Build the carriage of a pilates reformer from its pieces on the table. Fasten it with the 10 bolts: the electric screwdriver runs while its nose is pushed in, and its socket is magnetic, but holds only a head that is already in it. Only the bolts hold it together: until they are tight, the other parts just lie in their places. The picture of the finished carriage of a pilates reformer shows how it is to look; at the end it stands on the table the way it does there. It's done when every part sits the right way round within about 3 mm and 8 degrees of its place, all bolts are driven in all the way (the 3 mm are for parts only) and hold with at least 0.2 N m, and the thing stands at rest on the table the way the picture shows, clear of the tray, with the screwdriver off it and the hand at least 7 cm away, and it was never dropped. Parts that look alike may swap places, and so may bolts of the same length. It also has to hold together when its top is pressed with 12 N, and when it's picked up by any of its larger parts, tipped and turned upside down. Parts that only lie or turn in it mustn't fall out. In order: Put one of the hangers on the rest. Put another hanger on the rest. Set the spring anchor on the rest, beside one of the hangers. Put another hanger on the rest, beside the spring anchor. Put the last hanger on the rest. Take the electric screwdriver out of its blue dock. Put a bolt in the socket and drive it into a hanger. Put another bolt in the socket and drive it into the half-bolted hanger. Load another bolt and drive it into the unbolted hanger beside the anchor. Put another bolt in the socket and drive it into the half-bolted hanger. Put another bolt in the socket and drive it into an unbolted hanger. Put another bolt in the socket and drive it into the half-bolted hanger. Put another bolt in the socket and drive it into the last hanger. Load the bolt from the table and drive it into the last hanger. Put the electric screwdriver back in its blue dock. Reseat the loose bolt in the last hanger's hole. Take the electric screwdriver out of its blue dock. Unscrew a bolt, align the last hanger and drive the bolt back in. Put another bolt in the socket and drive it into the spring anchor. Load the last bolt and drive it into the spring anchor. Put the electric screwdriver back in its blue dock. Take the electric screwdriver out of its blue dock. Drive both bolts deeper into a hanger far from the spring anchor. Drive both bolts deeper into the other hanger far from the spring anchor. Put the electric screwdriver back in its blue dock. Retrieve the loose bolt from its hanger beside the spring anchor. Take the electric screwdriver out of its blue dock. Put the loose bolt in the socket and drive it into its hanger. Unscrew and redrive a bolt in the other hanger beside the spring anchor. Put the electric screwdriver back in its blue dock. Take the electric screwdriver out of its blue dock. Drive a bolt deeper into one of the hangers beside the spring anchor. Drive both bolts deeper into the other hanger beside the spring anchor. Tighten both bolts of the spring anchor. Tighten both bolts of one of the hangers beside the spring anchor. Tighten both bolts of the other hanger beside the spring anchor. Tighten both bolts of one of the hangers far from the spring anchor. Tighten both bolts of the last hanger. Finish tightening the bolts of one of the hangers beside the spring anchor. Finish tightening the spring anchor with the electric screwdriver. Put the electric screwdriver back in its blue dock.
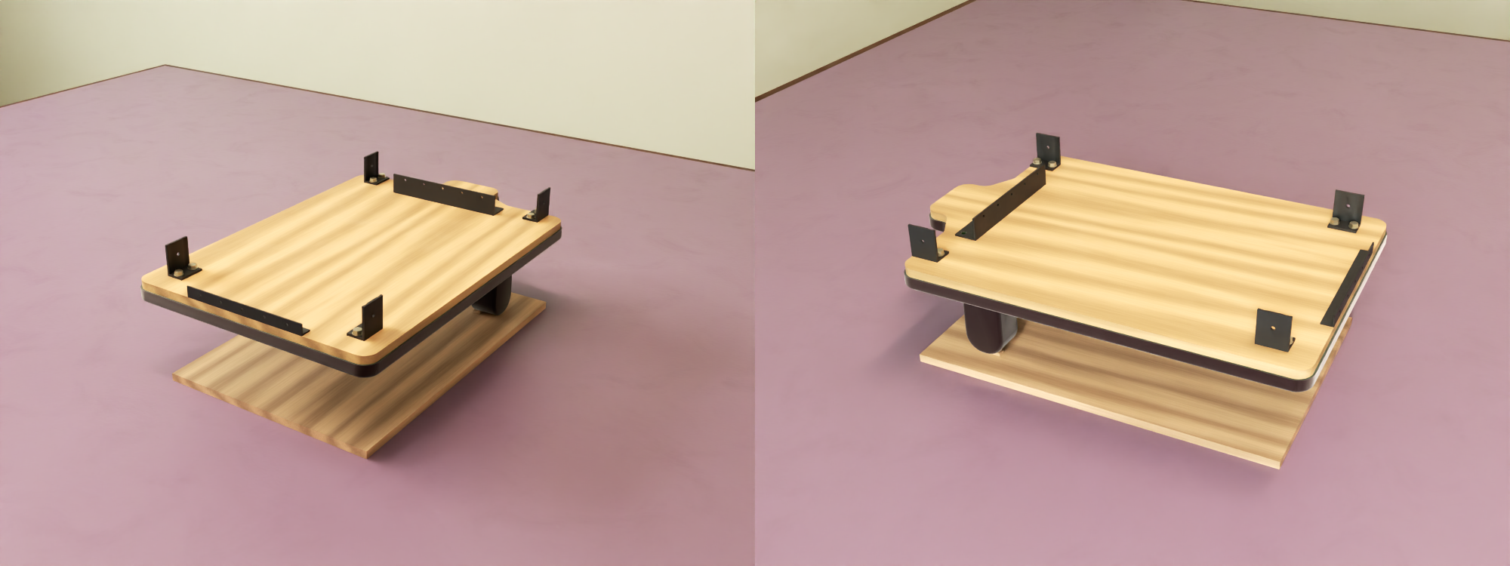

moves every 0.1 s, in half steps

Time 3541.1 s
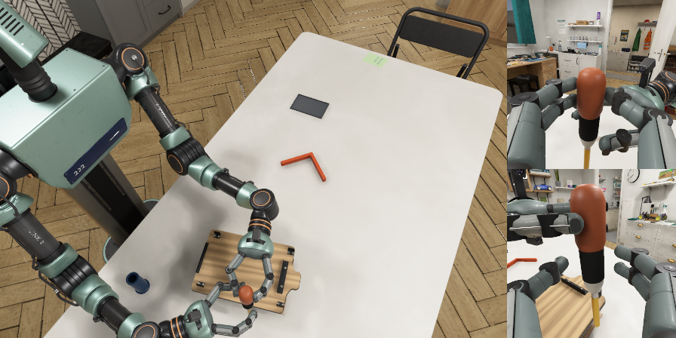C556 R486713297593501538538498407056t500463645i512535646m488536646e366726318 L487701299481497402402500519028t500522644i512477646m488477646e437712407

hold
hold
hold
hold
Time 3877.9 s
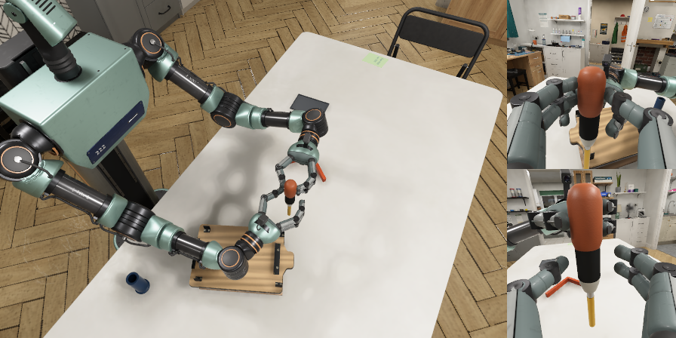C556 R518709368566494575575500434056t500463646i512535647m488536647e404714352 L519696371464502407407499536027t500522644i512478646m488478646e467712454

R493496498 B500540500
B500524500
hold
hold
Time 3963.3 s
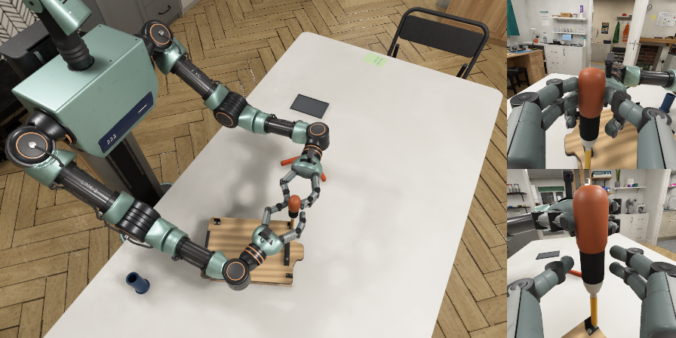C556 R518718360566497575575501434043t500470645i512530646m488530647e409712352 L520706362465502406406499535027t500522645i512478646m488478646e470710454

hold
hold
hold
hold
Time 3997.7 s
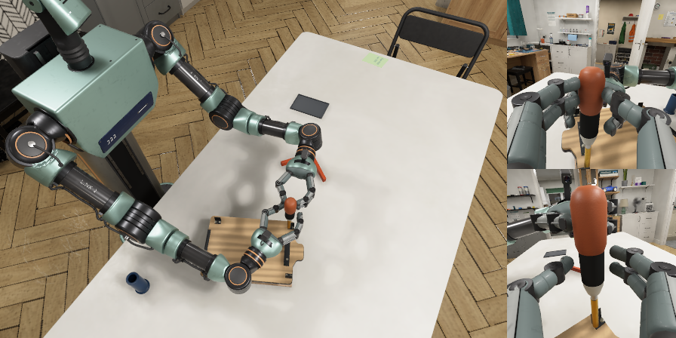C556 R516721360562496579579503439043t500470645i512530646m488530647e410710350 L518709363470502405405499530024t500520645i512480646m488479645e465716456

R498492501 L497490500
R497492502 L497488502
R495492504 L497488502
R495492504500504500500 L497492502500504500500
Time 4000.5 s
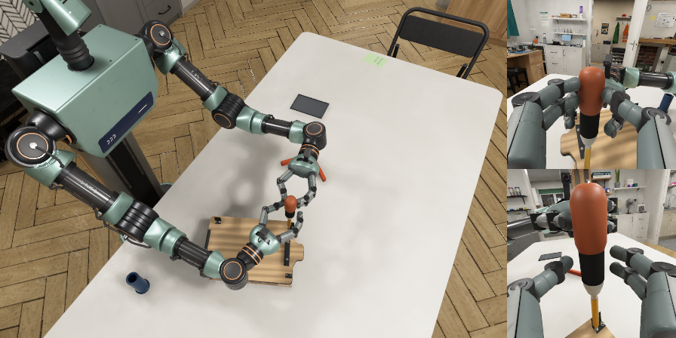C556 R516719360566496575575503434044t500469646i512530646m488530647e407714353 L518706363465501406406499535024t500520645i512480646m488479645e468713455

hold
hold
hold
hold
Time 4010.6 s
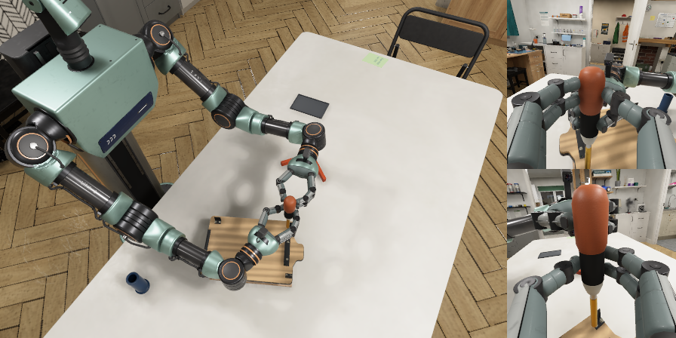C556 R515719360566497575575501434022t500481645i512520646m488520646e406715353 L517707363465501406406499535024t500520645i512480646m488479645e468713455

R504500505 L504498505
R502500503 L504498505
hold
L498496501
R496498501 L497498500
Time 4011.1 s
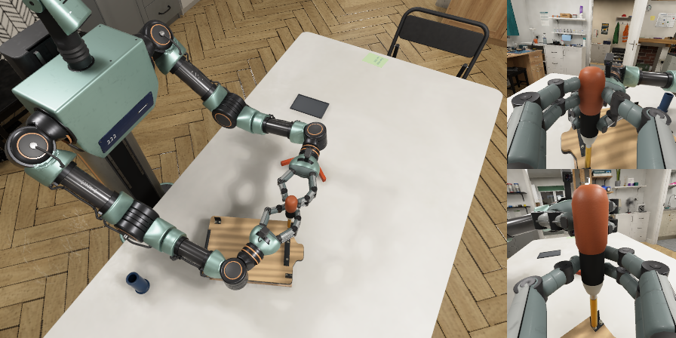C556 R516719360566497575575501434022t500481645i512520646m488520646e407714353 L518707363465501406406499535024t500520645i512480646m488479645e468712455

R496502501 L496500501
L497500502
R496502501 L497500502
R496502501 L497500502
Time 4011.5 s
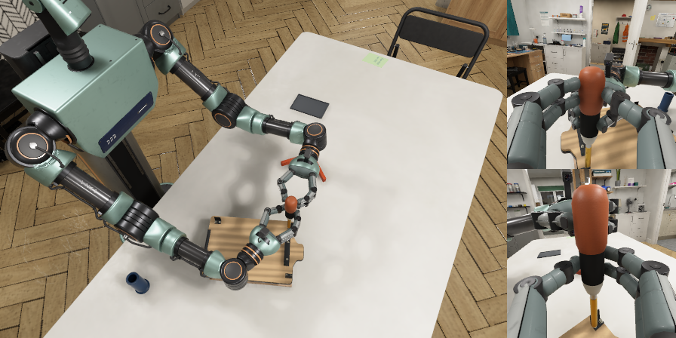C556 R516720360566497575575501434022t500481645i512520646m488520646e407714353 L518708363465501406406499535024t500520645i512480646m488479645e468712455

R496502501 L497502502
R496502501 L496502501
R496504501 L496504501
R496506501 L498506501
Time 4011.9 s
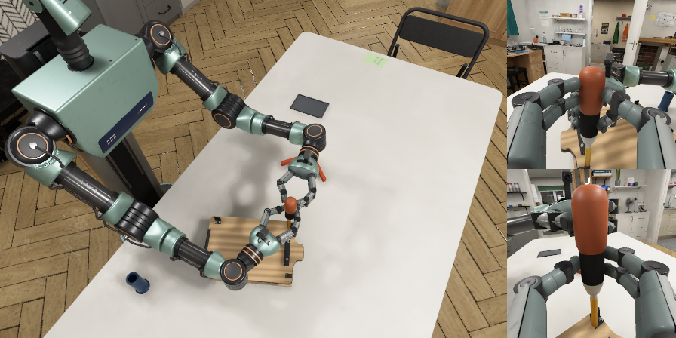C556 R516721360566497575575501434022t500481645i512520646m488520646e407714352 L518709363465501406406499535024t500520645i512480646m488479645e468713455

R497510502 L498508501502502499500
R498510501m500472487 L498510501
L498506501
R497502500 L498500501
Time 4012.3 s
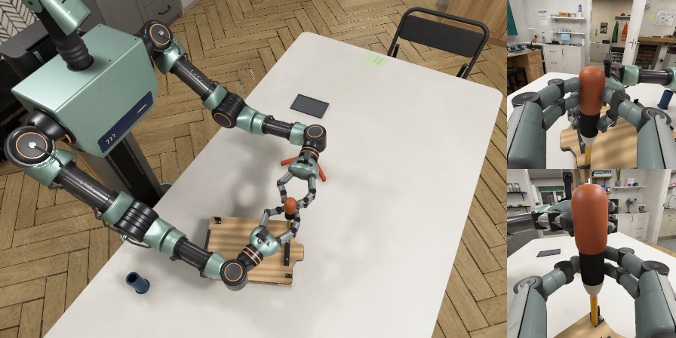C556 R516722360566497575575501434022t500481645i512520646m488520646e407714352 L518710363464501407407500536024t500520645i512480645m488479645e469712455

R497498502 L498496501
R497494502 L498494501
R497492502 L498492501
hold
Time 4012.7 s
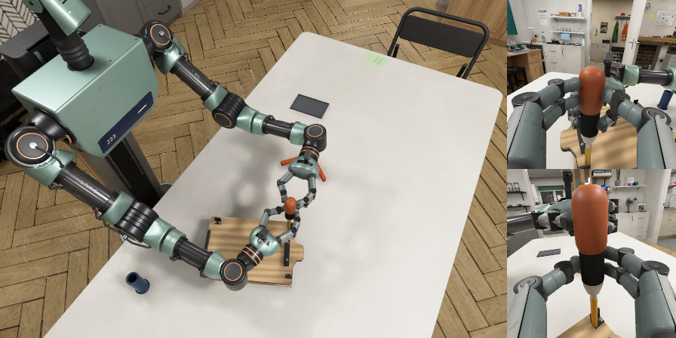C556 R516722360566497575575501434022t500481645i512520646m488520646e407714352 L518709363464502407407499536024t500520645i512480645m488479645e469712455

hold
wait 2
L498496501
hold
hold
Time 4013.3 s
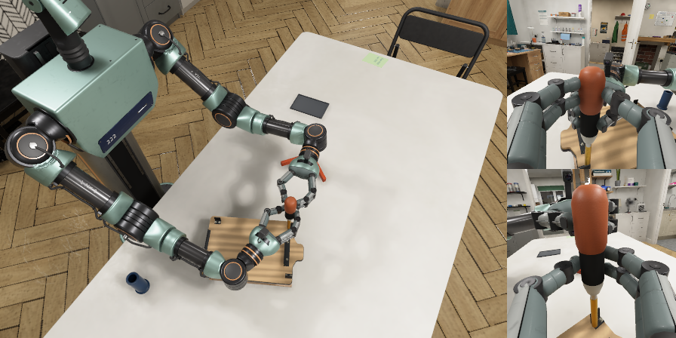C556 R516721360566497575575501434022t500481645i512520646m488520646e407714353 L518709363464502407407499536024t500520645i512480645m488480645e469712455

hold
Lt500476490i500518494m500519493
R496498501 Lt500492497i500506498m500507498
Lt500501500i500499500m500499500
Lt500502500i500498500m500498500
Lt500502500i500497500m500497500
Lt500503500i500496500m500496500
Lt500508500i500492501m500493501
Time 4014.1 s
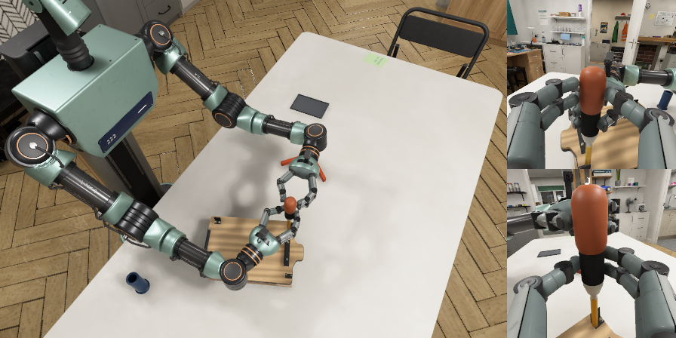C556 R516721360566497575575501434022t500481645i512520646m488520646e407714353 L518709363464502407407499536031t500525645i512477646m488476646e469712455

Lt500509500m500493501
Lt500506500
Lt500502500i500497500
hold
L497498500
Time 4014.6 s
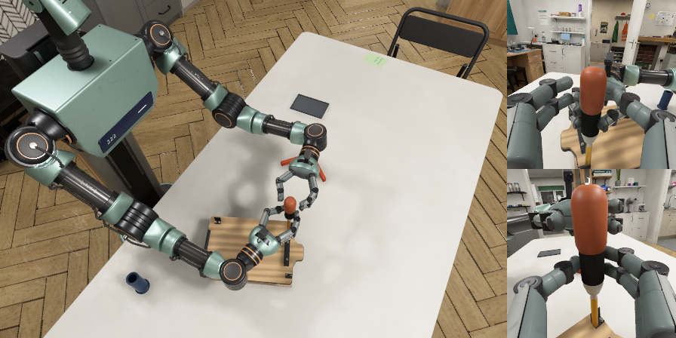C556 R516721360566497575575501434022t500481645i512520646m488520646e407714353 L518709363464502407407499536046t500532645i512470646m488470647e469712455

L494498499
L492498496503500498500
L491498494
L492498493503500498500
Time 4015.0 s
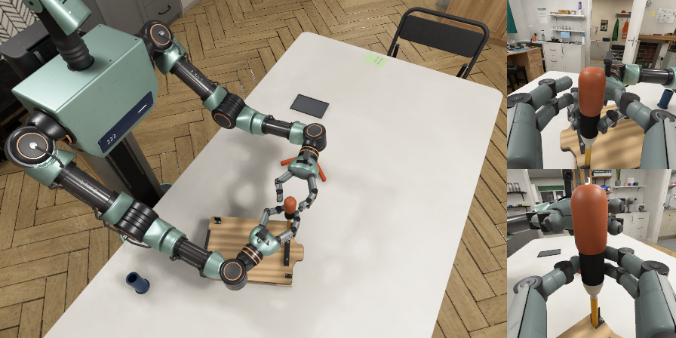C556 R516721360566497575575501434022t500481645i512520646m488520646e407714353 L517709362464504407407500536046t500532645i512469646m488470647e468712454

hold
L496498498502500499500
hold
Lt500496500i500505500m500505500
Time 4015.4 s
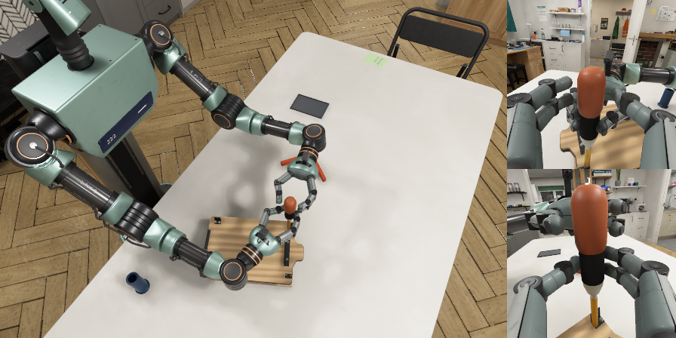C556 R516721360566497575575501434022t500481645i512520646m488520646e407714353 L517709362464505407407500536046t500532645i512469646m488470647e468712454

hold
Lt500496500m500505500
Lt500496500i500505500m500505500
Lt500496500i500505500m500505500
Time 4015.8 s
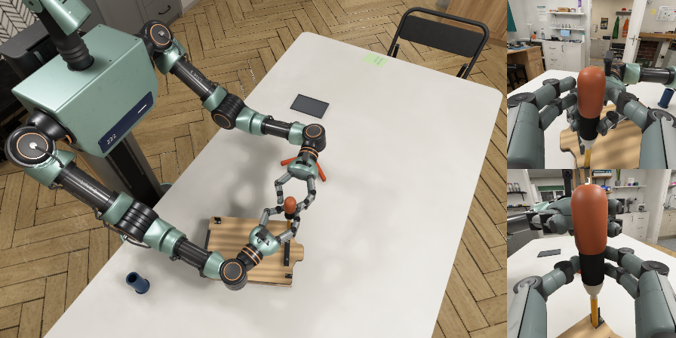C556 R516721360566497575575501434022t500481645i512520646m488520646e407714353 L517709362464505407407500536036t500528645i512474646m488475647e468712454

Lt500496500m500505500
Ri500473488 Lt500496500i500499500m500500499
Lt500499500i500501500m500502499
Lt500488496i500511497m500511497
Lt500476490i500522493m500522493
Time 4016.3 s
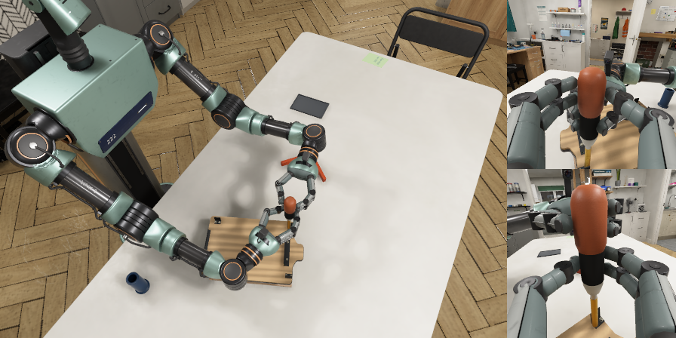C556 R516721360566497575575501434022t500481645i512519646m488519646e407714353 L517709362464505407407500536031t500524645i512477647m488477647e468712454

Lt500468484i500527489m500528489
hold
Lt500468484i500526489m500527489
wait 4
Rt500530485i500474489m500473489
R500498500500496500500t500515494i500487496m500487496 L497498502500496500500
R500496500500488500500t500499500i500500501m500500501 L497496502500490500500
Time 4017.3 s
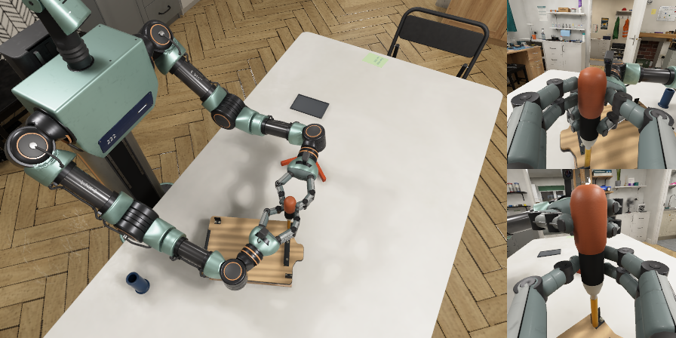C556 R516721360565497576576501435022t500480645i512519646m488519646e407714352 L517709362465505407406500535027t500523644i512478646m488478646e468713454

R500496500500488500500t500499500i500502500m500502500 L496496501500490500500i500527489m500528489
R498494501t500498500i500503500m500503500 L497494500
Rt500498499i500504499m500504499 L497494500500498500500
Rt500492500i500508500m500508500
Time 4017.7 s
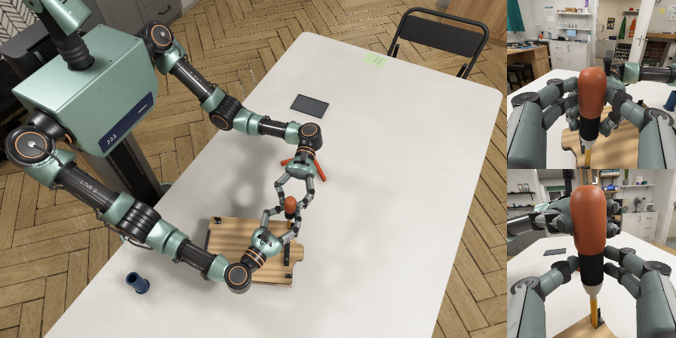C556 R516721360561497579579501439028t500477645i512522646m488522647e410710350 L517709362469505405405500531027t500523644i512478646m488478646e465715455

R497494502t500491500m500508500 L496492501
Rt500494500i500506500 L498492501
R497494502 L498490501
hold
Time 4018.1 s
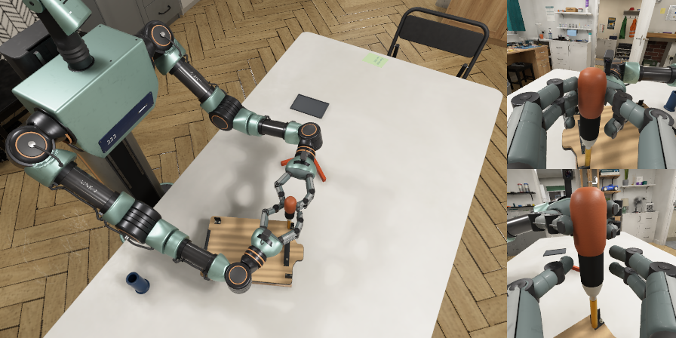C556 R516721360561497579579501439043t500469645i512529646m488530647e410710350 L517709362469505405405500531027t500523644i512478646m488478646e465715455

R496492501 L496488501
R497492500 L497492502
R497492500500502500500 L498492501500502500500
R497492502500506500500 L498492501500506500500
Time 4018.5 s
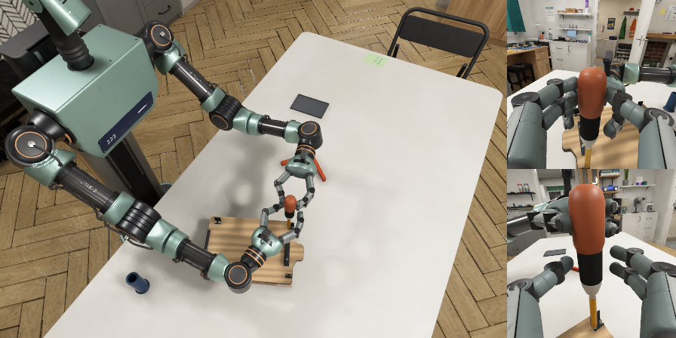C556 R516719360562497579579501438044t500469645i512530646m488530647e410710350 L517707362469505405405500531027t500523644i512478646m488478646e466715455

R495492504500508500500 L498490501499508498500
R495490504500508500500 L497490502499508498500
R495492504500506500500 L497492502500506500500
R497496502 L498494501
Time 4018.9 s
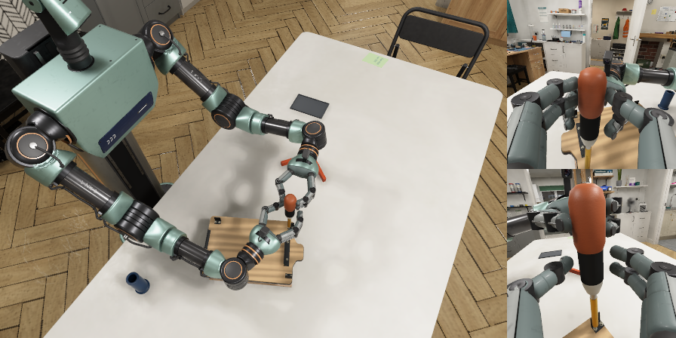C556 R516718360566497575575501434044t500469645i512530646m488530647e407714353 L517706362464505407407500536027t500523644i512478646m488478646e468712454

hold
R497496500
hold
hold
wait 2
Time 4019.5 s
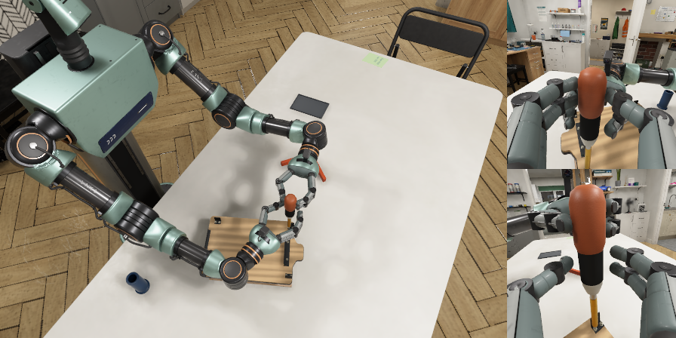C556 R516718360566497575575501434044t500469645i512530646m488530647e407714353 L517706362464505407407500536027t500523644i512478646m488478646e468712454

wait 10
Lt500469485
hold
hold
hold
R496498501
R496498501502500499500
R493500500
R492500499m500499500
R493500498500500497500t500504500i500495500m500495500 L497498500
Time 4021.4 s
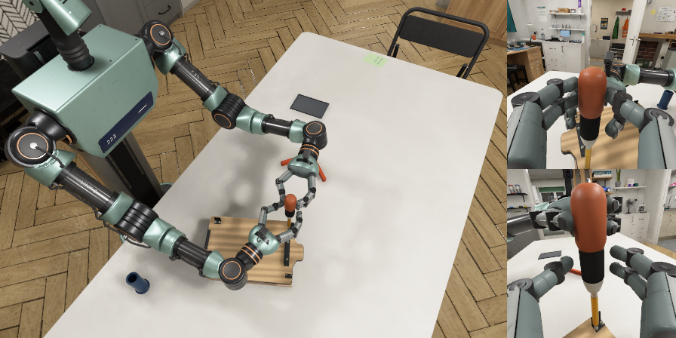C556 R515719360566497575575502434044t500469645i512530646m488530647e406715353 L517706362464505407407500536027t500523644i512478646m488478646e468712454

R494498495 L495498496m500528488
R496498495m500495500 L496498495
Rt500504500i500496500m500495500 L496498498
Ri500496500m500495500
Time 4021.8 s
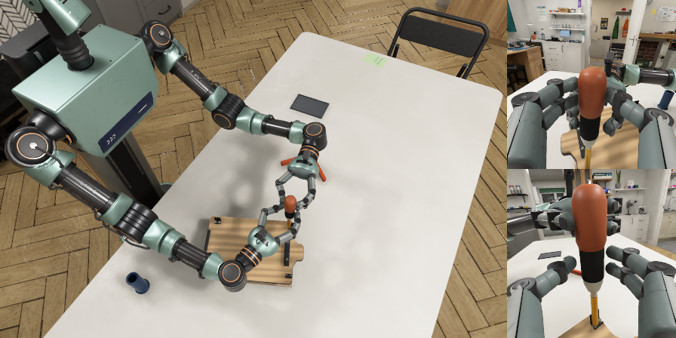C556 R515719359566496575575501434034t500473645i512525646m488524647e406714352 L517706361464505407407500536027t500523644i512478646m488478646e468712453

Rt500504500i500496500m500495500
Rt500504500i500496500m500495500
Rt500504501i500496501m500499500
Rt500499500i500499500
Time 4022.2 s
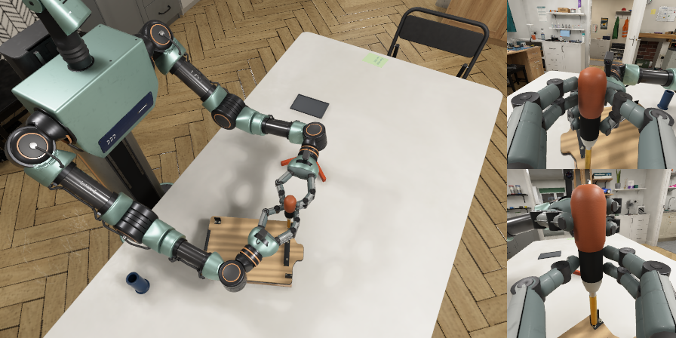C556 R515719359566496575575501434027t500477646i512521647m488521647e406714352 L517706361464505407407500536027t500523644i512478646m488478646e468712453

Rt500512496i500490497m500489496 Li500527488
Rt500524489i500481492m500478492
Rt500532483i500474489m500473488
Ri500475489
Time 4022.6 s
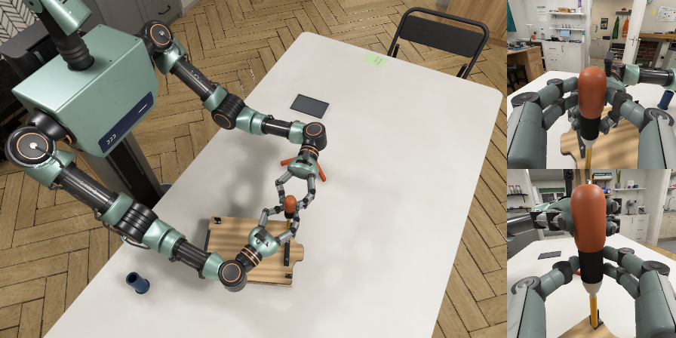C556 R515719359566496575575501434023t500480644i512520646m488519646e406714352 L517706361464505407407500536027t500523644i512478646m488479646e468712453

Rt500531484i500474489m500473488
R496498501
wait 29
Ri500474488
hold
hold
hold
hold
hold
hold
hold
hold
hold
hold
hold
hold
hold
R497498502
R499498506 L500496507
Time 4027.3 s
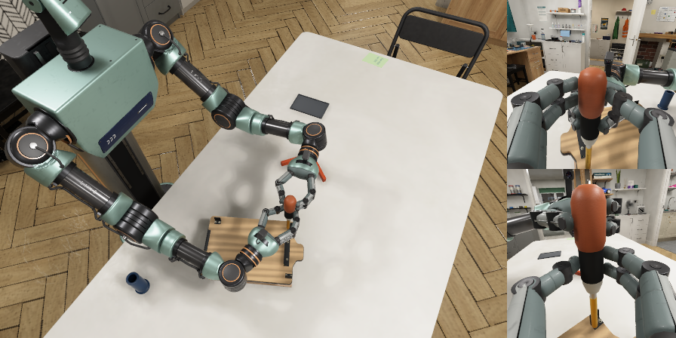C556 R515719359566496575575501434023t500480644i512520646m488519646e406714352 L517706361464505407407500536027t500523644i512479646m488479646e468712453

R500498510 L502498509
Rt500530485 L500498507
R496500505 L498498504
R496500501500500500500 L496500501
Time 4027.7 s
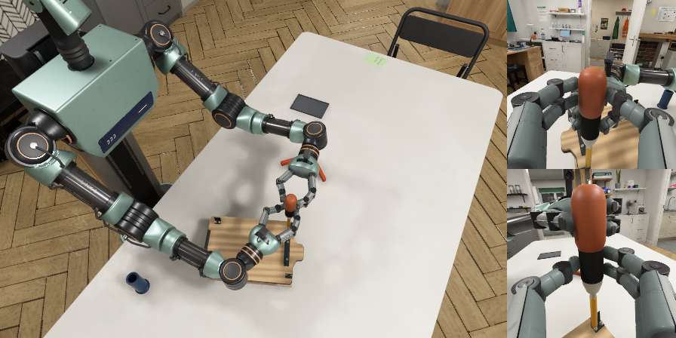C556 R516719360566496575575501434023t500480644i512520646m488519646e407714353 L518707362464505407407500536027t500523644i512479646m488479646e468712454

R496502501 L496502501
R497502500
L497500502
R497500502 L498500501
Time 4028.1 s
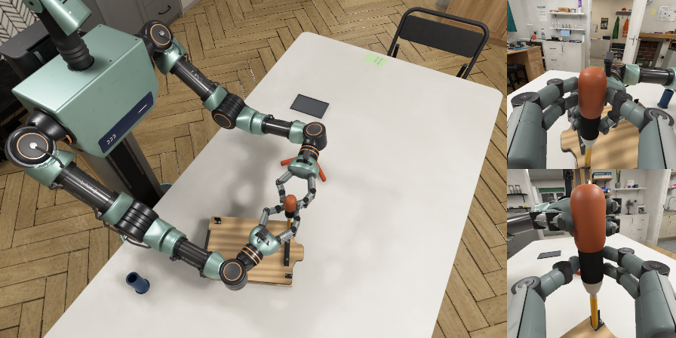C556 R516720360566496575575501434023t500480644i512520646m488519646e407714353 L517708362464505407407500536027t500523644i512479646m488479646e468712454

R497502502 L496502501
R497502502 L496502501
R496502501 L497500502
R496504501 L498502501
